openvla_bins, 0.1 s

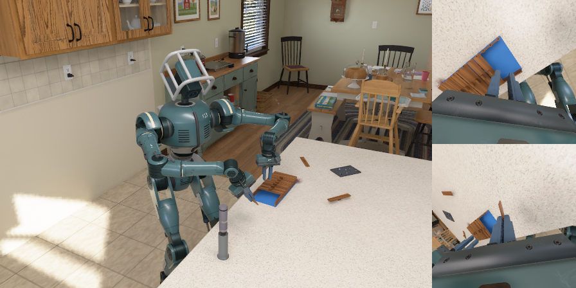R 156 240 1629, 45 67 58, -72 66 -20, 3. L 252 165 1805, 0 92 39, -99 7 -15, 17. Base. Camera 985, 0 -92 -39

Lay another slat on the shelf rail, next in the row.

128 127 130 128 128 128 0 128 128 128 128 130 129 40 128 128 128
